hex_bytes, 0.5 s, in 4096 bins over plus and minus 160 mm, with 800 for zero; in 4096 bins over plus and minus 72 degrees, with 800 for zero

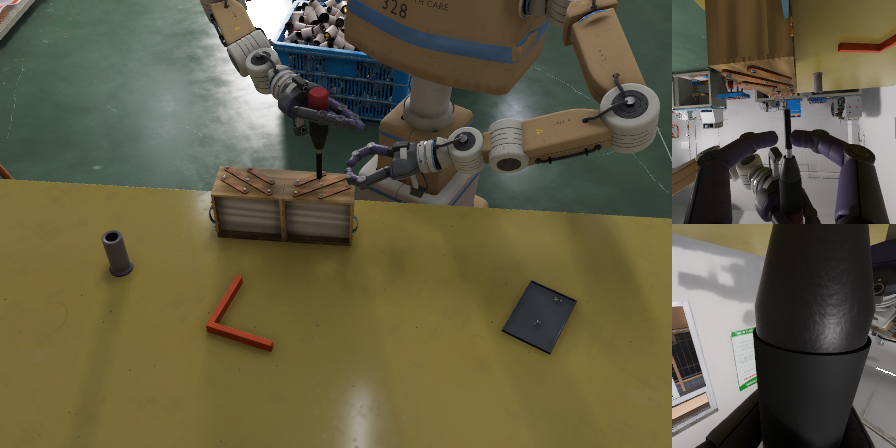R 16 684 933, 60 -1 -80, 80 -3 60, 0, tips 0 24 142, 0 31 157. L 30 819 990, -93 33 18, -20 -1 -98, 12, tips 0 14 130, 0 -14 131. Base. Camera 1781, 1 70 71, 100 -1 0

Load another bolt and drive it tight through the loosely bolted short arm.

8DB9E45DA800800800FFF80080080080080080075C59575083E8F780EE8D800800800800800800800800800
